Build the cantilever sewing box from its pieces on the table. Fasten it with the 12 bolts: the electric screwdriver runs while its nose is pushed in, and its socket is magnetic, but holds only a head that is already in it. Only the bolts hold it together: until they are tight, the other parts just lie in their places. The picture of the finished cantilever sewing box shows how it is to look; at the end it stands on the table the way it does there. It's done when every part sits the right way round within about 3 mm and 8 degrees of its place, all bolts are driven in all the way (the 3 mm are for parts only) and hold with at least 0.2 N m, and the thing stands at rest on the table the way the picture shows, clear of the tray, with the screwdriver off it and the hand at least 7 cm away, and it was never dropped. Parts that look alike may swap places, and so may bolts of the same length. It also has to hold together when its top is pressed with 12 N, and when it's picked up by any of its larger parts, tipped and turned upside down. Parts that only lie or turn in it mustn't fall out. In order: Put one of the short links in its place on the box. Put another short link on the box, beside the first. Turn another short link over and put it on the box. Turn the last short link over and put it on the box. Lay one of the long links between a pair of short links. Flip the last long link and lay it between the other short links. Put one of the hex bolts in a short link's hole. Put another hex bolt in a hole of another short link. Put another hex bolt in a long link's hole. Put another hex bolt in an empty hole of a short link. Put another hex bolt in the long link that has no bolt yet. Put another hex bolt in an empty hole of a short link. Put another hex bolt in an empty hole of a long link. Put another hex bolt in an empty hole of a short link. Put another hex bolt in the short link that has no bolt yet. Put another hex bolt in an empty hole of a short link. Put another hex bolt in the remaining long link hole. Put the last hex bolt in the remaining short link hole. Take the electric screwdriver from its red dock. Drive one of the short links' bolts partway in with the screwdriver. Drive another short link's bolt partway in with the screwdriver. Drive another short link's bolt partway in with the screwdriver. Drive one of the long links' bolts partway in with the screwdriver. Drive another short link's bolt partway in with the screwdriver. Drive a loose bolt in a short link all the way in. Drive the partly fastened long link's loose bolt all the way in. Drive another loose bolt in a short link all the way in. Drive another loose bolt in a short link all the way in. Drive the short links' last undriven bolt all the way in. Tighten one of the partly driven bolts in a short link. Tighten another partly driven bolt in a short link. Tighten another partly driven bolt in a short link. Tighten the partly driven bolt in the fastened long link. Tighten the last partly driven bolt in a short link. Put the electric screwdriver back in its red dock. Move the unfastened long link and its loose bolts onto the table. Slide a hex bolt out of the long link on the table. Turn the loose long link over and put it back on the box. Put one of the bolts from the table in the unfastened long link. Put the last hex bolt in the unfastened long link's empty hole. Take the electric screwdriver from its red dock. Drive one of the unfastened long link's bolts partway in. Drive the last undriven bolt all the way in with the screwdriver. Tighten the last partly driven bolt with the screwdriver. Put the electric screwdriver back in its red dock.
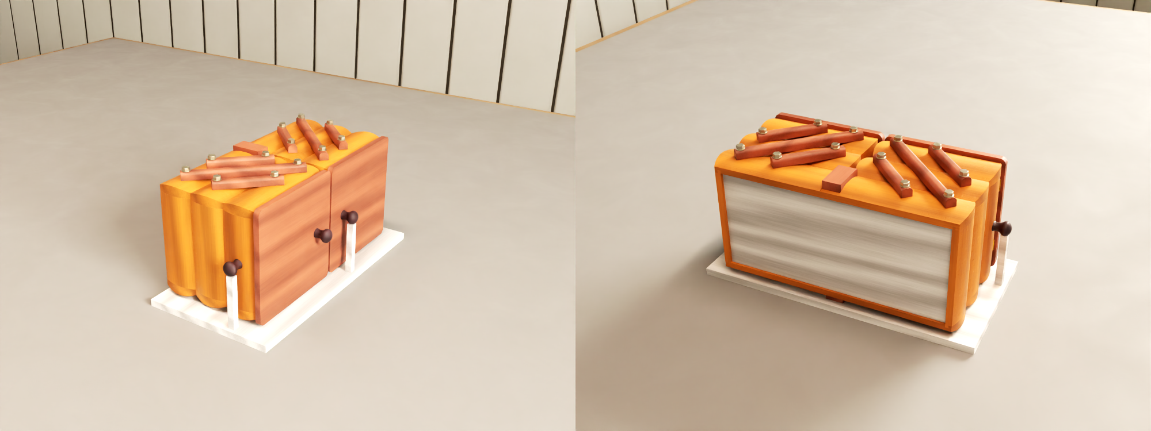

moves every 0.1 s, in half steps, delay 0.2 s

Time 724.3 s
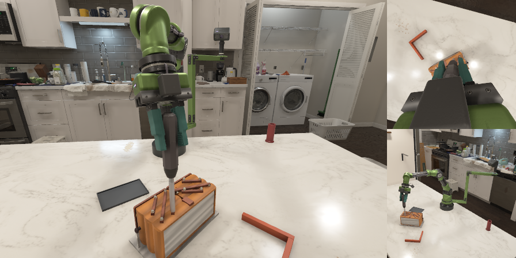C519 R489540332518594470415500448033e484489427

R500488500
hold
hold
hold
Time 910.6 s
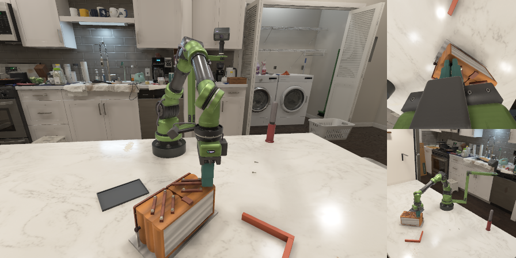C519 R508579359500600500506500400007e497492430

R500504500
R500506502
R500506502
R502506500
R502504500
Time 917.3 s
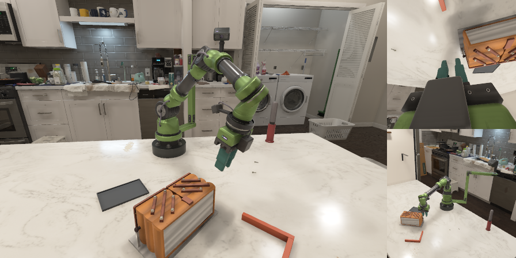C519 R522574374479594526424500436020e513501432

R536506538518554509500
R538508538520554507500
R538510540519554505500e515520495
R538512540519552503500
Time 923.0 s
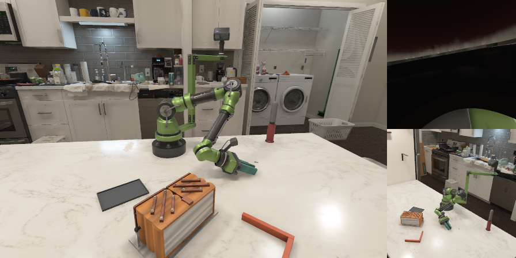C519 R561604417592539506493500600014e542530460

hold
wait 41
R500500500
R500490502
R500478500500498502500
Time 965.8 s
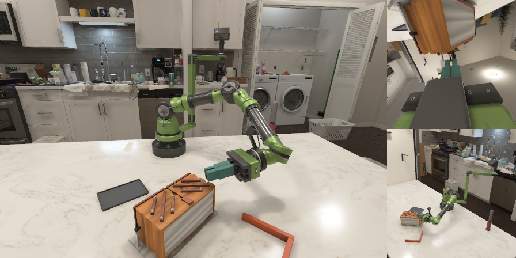C519 R507573359406514470530497405005e538530442

R507490480
R508494476
R506496477
R503498483
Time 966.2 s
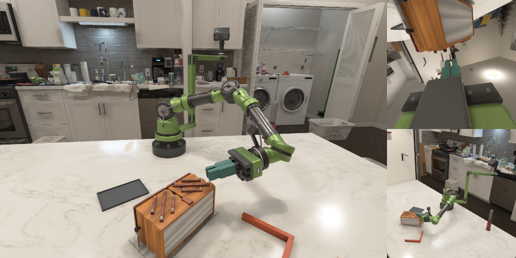C519 R509571357406515470530498405005e537531439

hold
R500500498
hold
hold
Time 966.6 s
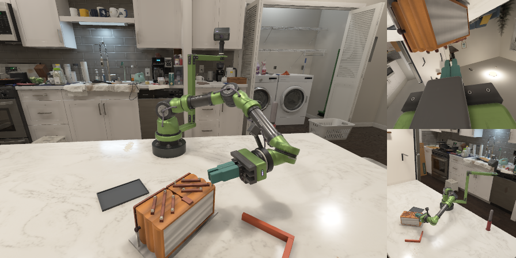C519 R509570354406515470530498404005e537532437

hold
hold
hold
hold
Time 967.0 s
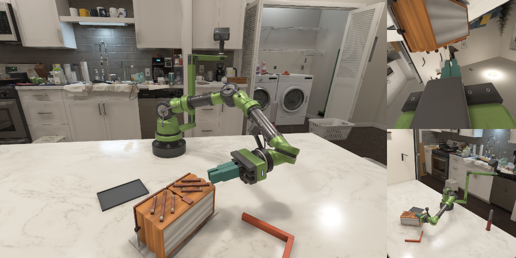C519 R509570354406515470530498405005e537532437

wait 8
R499502506
R495502517
R492504524
R493506526
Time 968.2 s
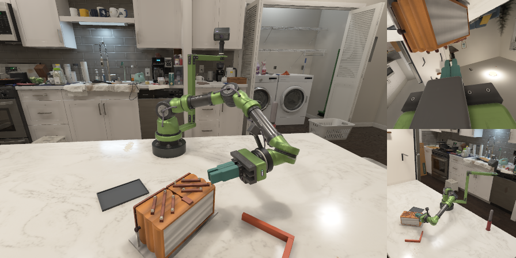C519 R509570354406515470530497405005e537532438

R496508521
R498508511
R499508504
R498508502
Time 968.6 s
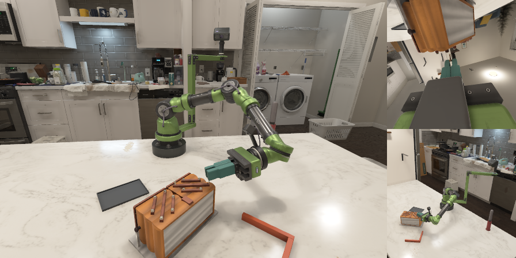C519 R508572359406515470530497405005e538529442

hold
hold
hold
R500504498
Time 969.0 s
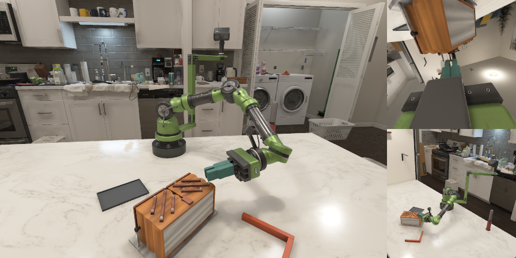C519 R507573360406515470530497405005e538529442

hold
R502504498
R502504500
R500506502
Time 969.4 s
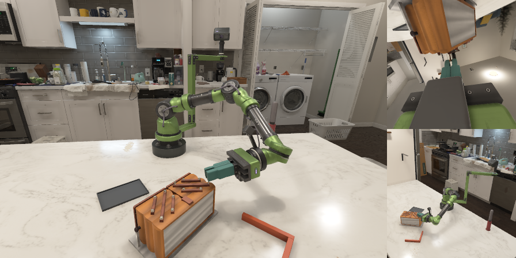C519 R507573360406515470530497405005e538529442

hold
R498506500
R498506498
hold
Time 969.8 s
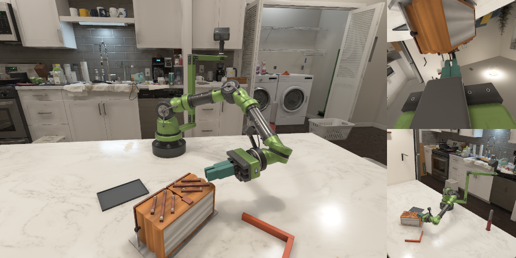C519 R508573360406514470530497405005e538530442

R500508498
R502508498
R502508500
hold
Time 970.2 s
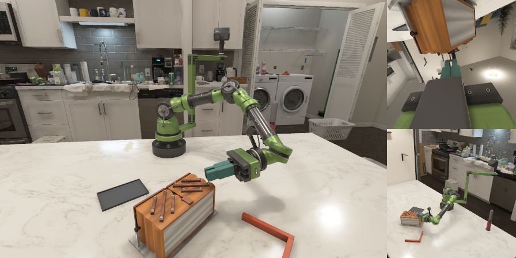C519 R508573359406514470529497404005e538530442

hold
R500508502
hold
hold
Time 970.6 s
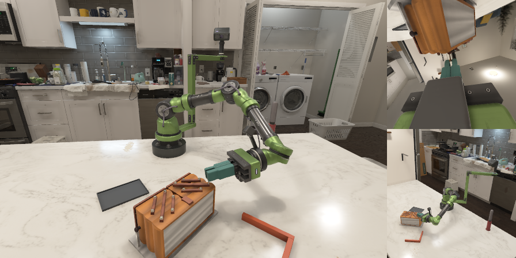C519 R508573359406514470530497404005e538530442

hold
hold
hold
hold
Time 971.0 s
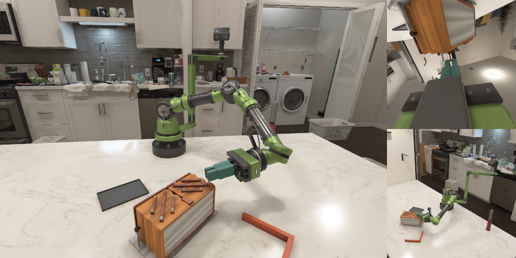C519 R508573359406514470530497405005e538530442

hold
hold
hold
hold
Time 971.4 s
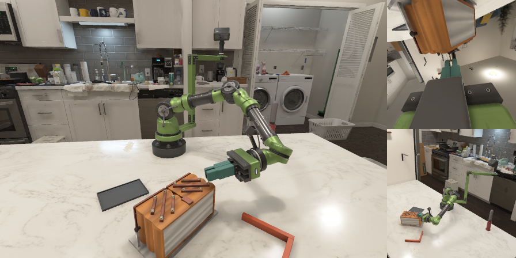C519 R508573359406514470530497405005e538530442

hold
hold
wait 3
R500506500
R500500500
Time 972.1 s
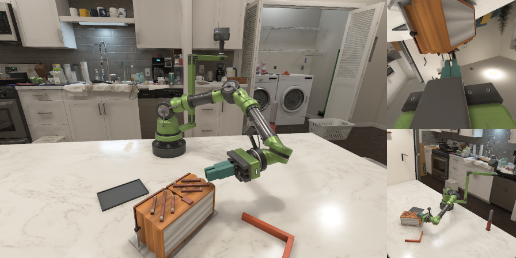C519 R508573359406514470530497405005e538530442

R502494498
R504490489
R505490481
R505492475
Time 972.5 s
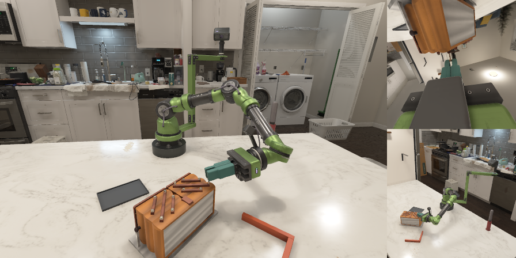C519 R508572359406515470530498405005e538529442

R506494477
R505498483
R504500491
hold
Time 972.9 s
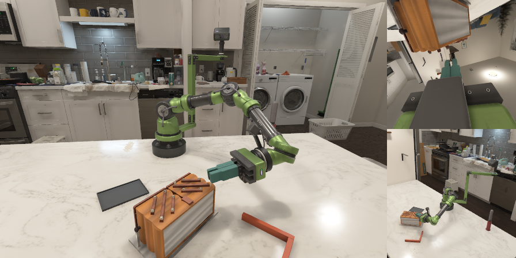C519 R509570354406515470530498405005e537532437

hold
hold
R500500500
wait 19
R498502511491500498500
R494502521481500495500e509492529
R493504526485500495500
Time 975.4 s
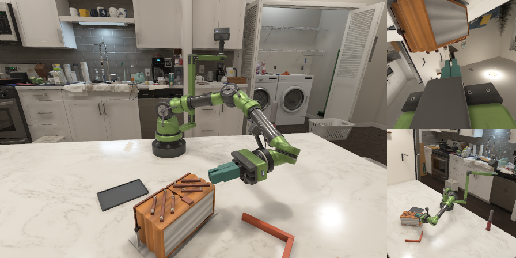C519 R509571354406515470530495405005e537532438

R492506524
R495508517
R498508509
R498506502
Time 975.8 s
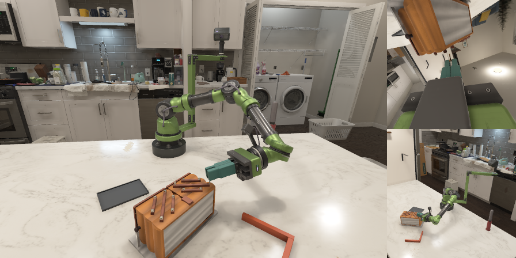C519 R508572359406515469529488405005e538530443

R498506500
R498504498
R498504498
R500504498
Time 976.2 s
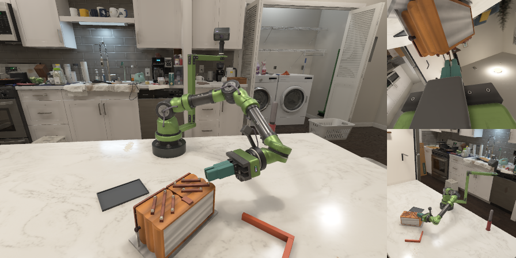C519 R508573359406515469530488405005e538530443

hold
R502504500500500500500
R502504502
R501502504
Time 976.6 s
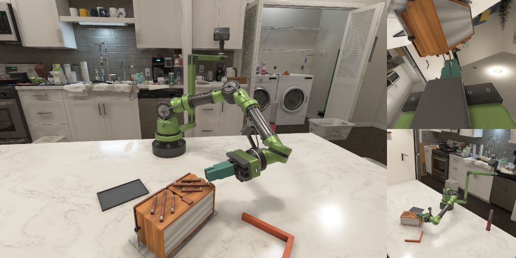C519 R508573359406514469530488405005e539530443

R499502504
R498502500
R497500496
R499500496
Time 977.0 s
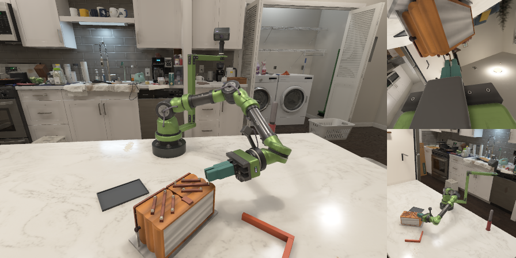C519 R508573360406515469530488405005e539530443

R503500495
R504500499
R503500504
R500500502
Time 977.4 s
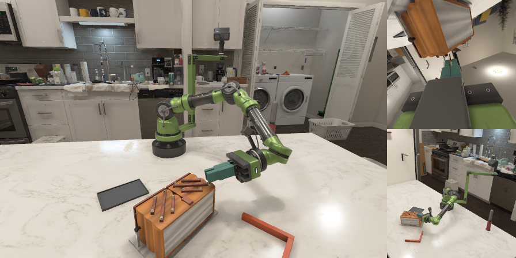C519 R508573359406515469529488405005e538531443

R498500500
R496500499
hold
hold
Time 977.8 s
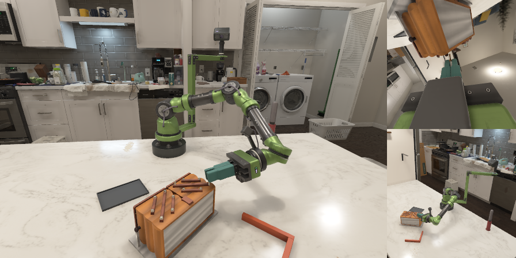C519 R508573359406515469530488405005e539530443

hold
hold
hold
hold
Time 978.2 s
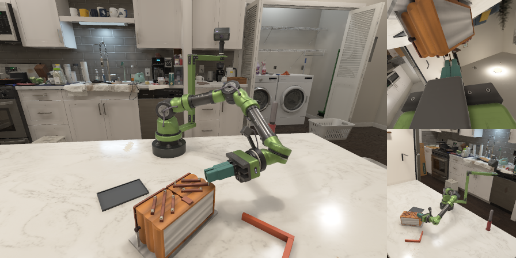C519 R507573359406515469530488405005e538530443

hold
hold
hold
hold
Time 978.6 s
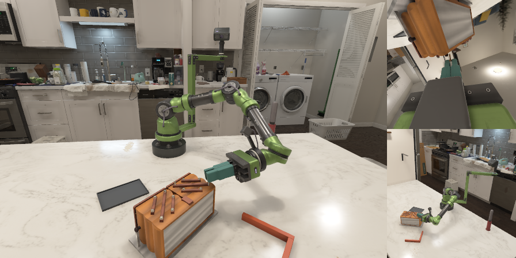C519 R507573359406515469529488405005e538530443

hold
hold
hold
hold
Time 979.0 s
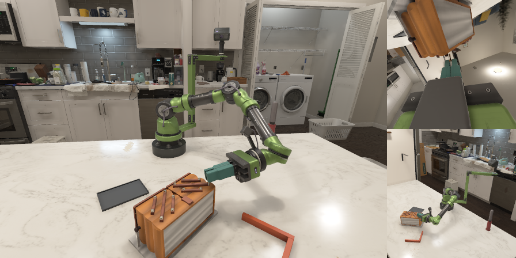C519 R507573359406515469530488405005e538530443

hold
hold
hold
R500502500
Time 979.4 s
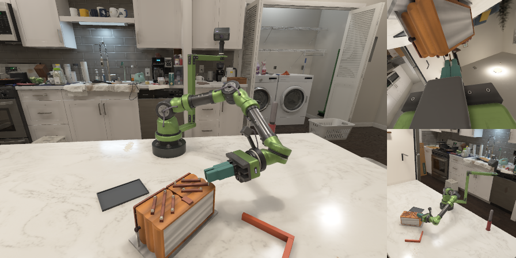C519 R507573359406515469530488405005e538530443

R500504500
R500504500
R500502502
R500502502
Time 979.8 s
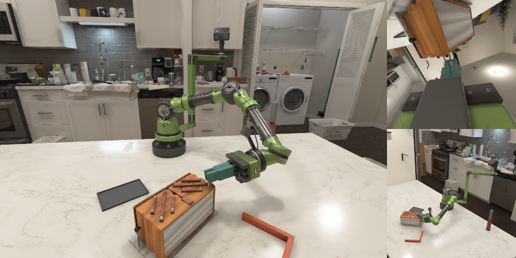C519 R507574359406515469530488405005e539531443

R502502502
R502504500
R500504500
hold
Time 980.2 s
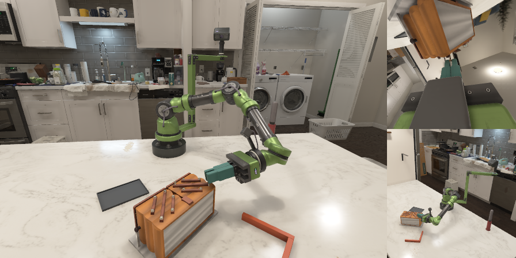C519 R508574359406515469529488405005e539531443

R498504498
hold
R502504498
R502504500
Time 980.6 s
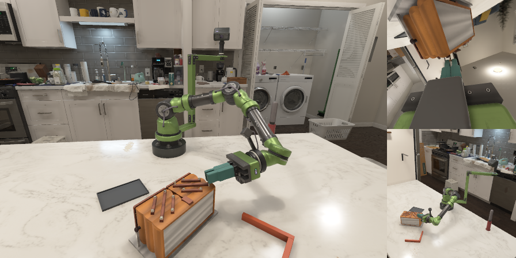C519 R508574359406514469530488405005e539531443

R502504502
R501504504
R499504504
R496504503
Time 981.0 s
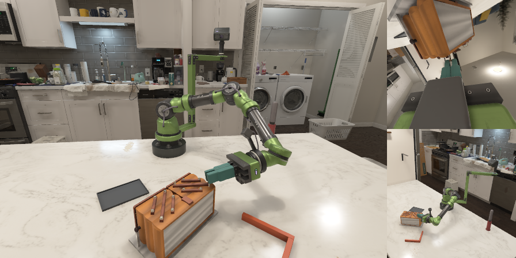C519 R508574359406514469530487405005e539531443

R496504499
R498504498
R500504498
R502504500
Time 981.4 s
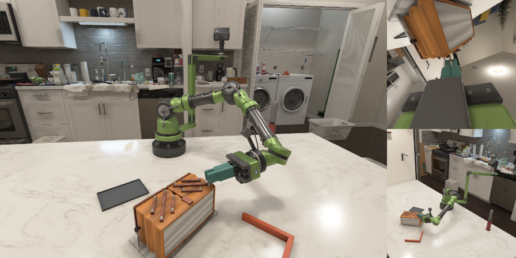C519 R508574359406515469530488405005e539531443

R504504501
R502504502
R500504502
hold
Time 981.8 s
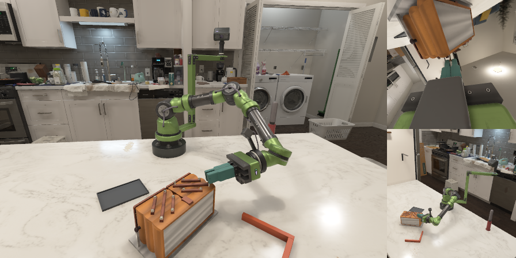C519 R508574359406514469530488405005e539531443

hold
hold
hold
hold
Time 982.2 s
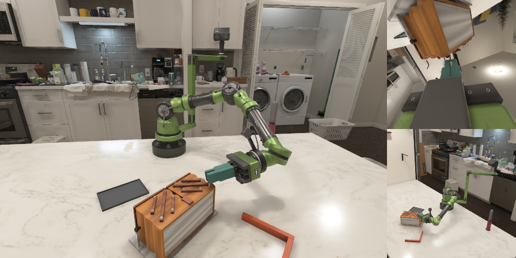C519 R508574359406514469530487405005e539531443

hold
hold
hold
hold
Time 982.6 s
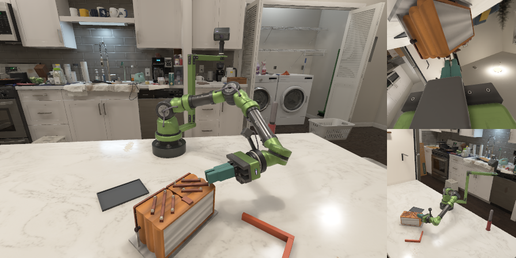C519 R508574359406514469530487405005e539531443

hold
hold
hold
hold
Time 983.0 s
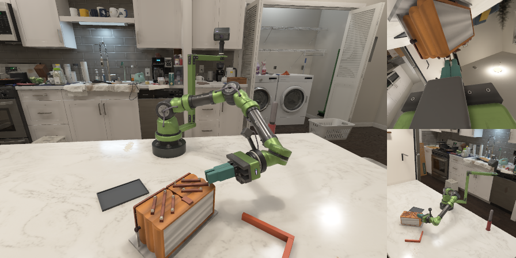C519 R508574359406514469530487405005e539531443

hold
hold
hold
hold
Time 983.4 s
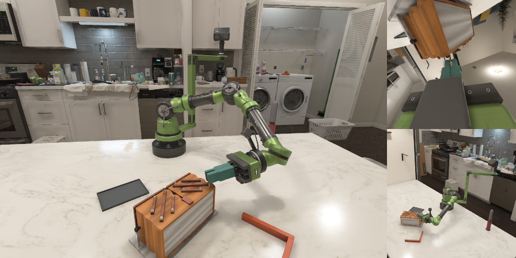C519 R508574359406514469530487405005e539531443

hold
hold
R498502500500500500500
hold
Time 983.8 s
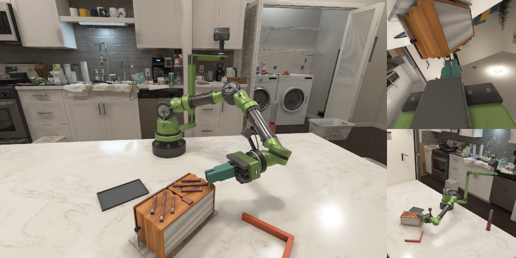C519 R508574359406514469530487405005e539531443

R500502502
R500502500
hold
R500504498
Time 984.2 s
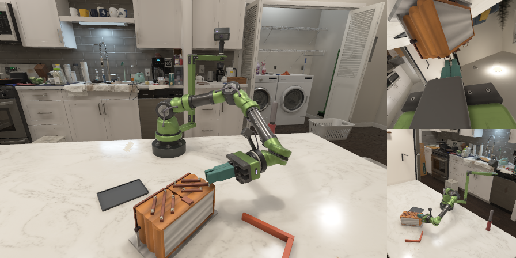C519 R508574359406514469530487405005e539531443

hold
R502504500
R500504502
hold
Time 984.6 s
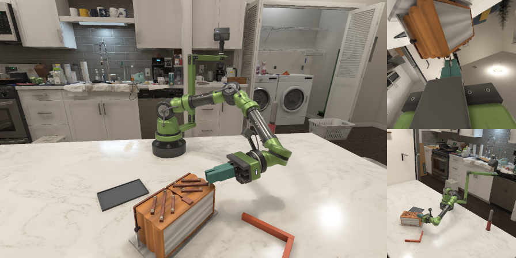C519 R508574359406514469530487405005e539532443

R498504502
hold
R498506498
R500504498
